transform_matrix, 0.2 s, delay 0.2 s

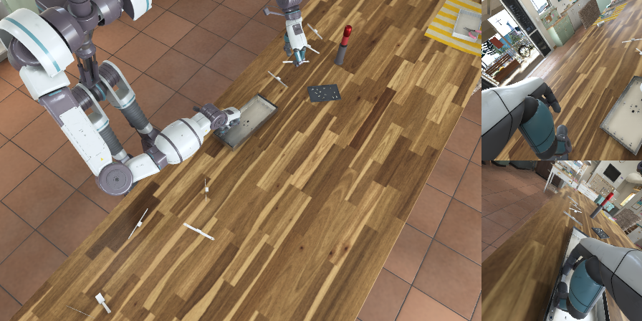R 476 239 8, 0 1 -100, 14 99 1, 7, tips 24 39 133, 27 76 135, 9 56 78. L 603 520 282, 0 0 -100, -87 50 0, 17, tips 24 -32 134, 25 -85 135, 8 -54 93. Base. Camera 1118 -587 1469, -30 42 -86, 82 58 0
right matrix: -0.990 0.140 0.005 0.476 0.140 0.990 0.007 0.239 -0.004 0.008 -1.000 0.008; gripper: 0.007; thumb: 0.024 0.039 0.133; index: 0.027 0.076 0.135; middle: 0.009 0.056 0.078
left matrix: -0.497 -0.868 -0.004 0.603 -0.868 0.497 0.001 0.520 0.001 0.004 -1.000 0.282; gripper: 0.017; thumb: 0.024 -0.032 0.134; index: 0.025 -0.085 0.135; middle: 0.008 -0.054 0.093
base: 0.000 0.000 0.000

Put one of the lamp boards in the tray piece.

right gripper: 0.020; thumb: 0.024 0.031 0.133; index: 0.025 0.089 0.135; middle: 0.009 0.055 0.085
left gripper: 0.018; thumb: 0.024 -0.032 0.133
